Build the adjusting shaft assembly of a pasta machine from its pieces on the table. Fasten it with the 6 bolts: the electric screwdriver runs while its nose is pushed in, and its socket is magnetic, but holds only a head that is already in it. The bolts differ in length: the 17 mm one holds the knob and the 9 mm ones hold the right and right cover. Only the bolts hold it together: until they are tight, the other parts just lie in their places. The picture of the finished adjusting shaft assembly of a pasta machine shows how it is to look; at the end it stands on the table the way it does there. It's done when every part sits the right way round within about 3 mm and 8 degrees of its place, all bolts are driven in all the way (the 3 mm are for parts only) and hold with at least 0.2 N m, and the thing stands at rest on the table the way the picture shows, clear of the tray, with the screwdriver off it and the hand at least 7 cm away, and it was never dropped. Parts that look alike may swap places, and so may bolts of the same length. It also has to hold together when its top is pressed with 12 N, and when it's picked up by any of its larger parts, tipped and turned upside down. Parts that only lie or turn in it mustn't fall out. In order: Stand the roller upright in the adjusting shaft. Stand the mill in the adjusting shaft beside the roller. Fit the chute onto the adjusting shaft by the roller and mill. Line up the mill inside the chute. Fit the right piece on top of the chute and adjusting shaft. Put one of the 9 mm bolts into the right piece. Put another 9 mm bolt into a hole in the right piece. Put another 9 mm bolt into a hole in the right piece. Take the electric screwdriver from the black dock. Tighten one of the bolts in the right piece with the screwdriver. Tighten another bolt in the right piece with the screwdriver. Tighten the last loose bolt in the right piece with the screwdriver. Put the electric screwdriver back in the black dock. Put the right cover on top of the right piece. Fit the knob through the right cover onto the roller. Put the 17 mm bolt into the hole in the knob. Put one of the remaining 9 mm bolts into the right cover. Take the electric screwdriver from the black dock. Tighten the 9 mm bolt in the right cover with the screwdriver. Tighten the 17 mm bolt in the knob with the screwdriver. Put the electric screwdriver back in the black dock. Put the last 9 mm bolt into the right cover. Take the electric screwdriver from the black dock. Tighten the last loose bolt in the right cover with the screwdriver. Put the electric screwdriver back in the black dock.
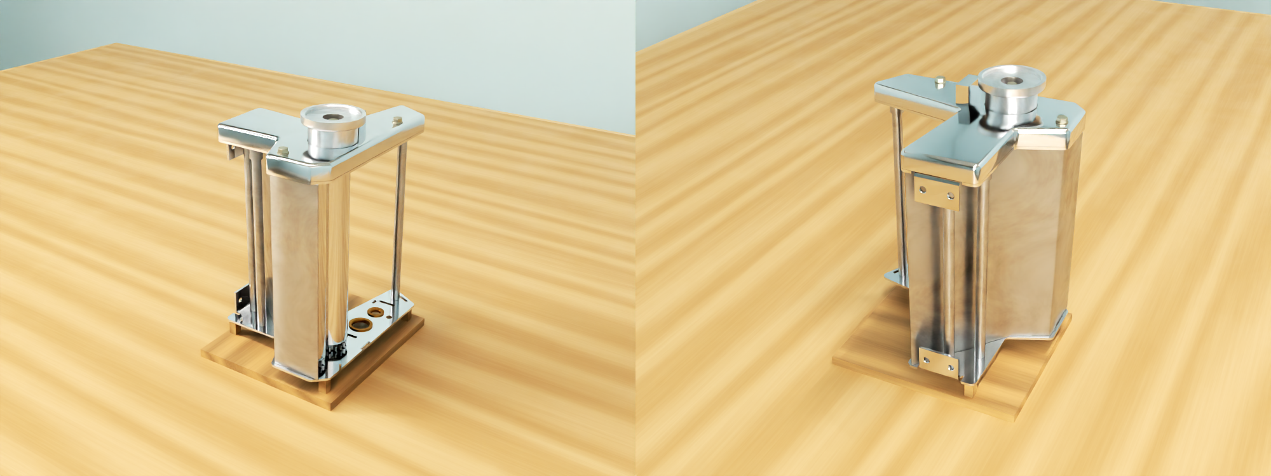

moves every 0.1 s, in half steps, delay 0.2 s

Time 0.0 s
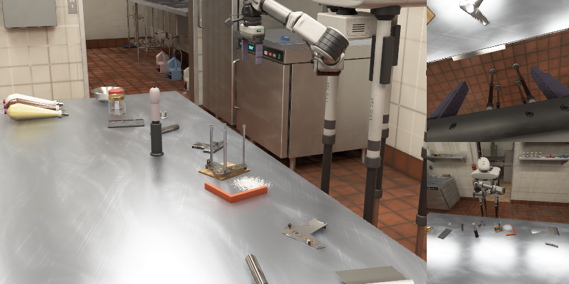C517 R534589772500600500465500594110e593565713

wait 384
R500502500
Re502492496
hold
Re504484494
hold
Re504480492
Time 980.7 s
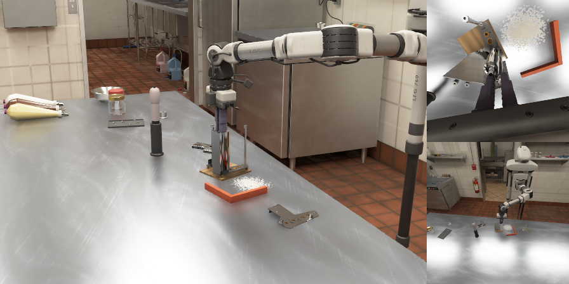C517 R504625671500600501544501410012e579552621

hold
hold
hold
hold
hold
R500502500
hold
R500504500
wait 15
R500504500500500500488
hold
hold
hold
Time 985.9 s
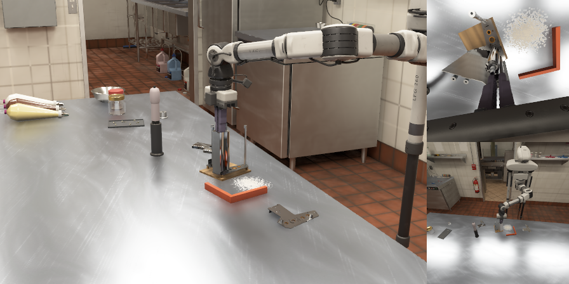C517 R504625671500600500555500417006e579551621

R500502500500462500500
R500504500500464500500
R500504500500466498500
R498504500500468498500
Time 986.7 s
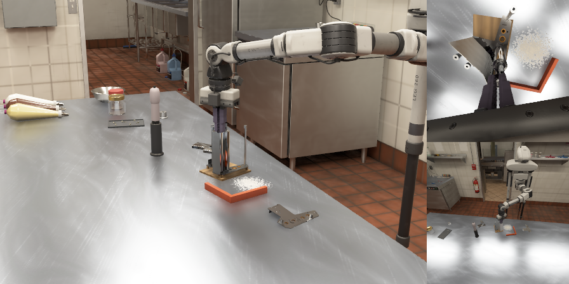C517 R504625671500600500589500454006e578550622

R502502500500538500500
R500504498500540500500
R500504498500538500500
R500504498500538500500
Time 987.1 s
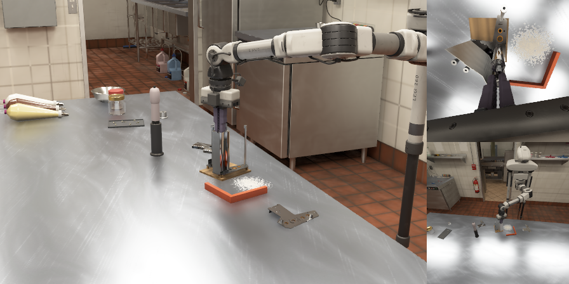C517 R504625671500600500577500436006e579551622

R500504498500538500500
R500504498500538500500
R500504500500536500500
R500502500500530500500
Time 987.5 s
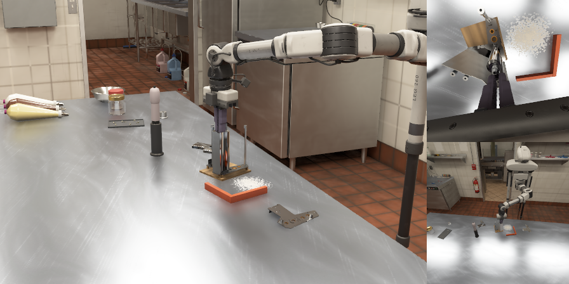C517 R504625671500600500560500420006e579551622

R500504500500524500500
R500504500500506500500
R500502500500484500500
R500502500500470500500
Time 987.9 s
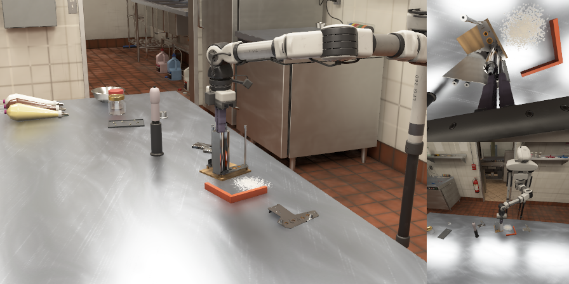C517 R504625670500600500541500409006e579552621

R500504500500468500500
R500504500500470500500
R498504500500474500500
R498502500500484500500
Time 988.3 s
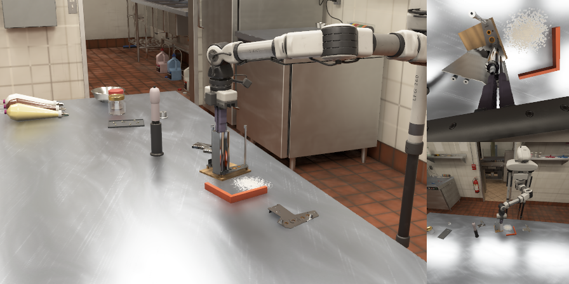C517 R504625671500600500555500417006e579551621

hold
R500502500500498500500
hold
hold
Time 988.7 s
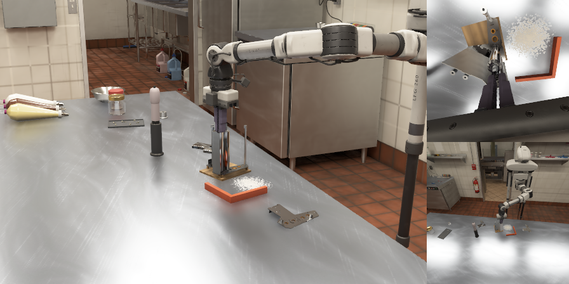C517 R504625671500600500565500424006e579551622

hold
Re498490504
hold
hold
hold
